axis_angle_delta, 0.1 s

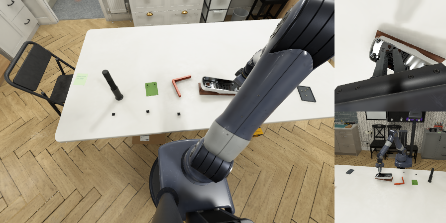R 444 -285 78, 19 -3 -98, -52 84 -12, 15. Base. Camera 5 146 676, 46 -4 -88, -10 -100 0

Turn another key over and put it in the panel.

position: 0.9 0.8 0.0; rotation: 0.17 -0.08 -0.98 22.1; gripper: 1.4
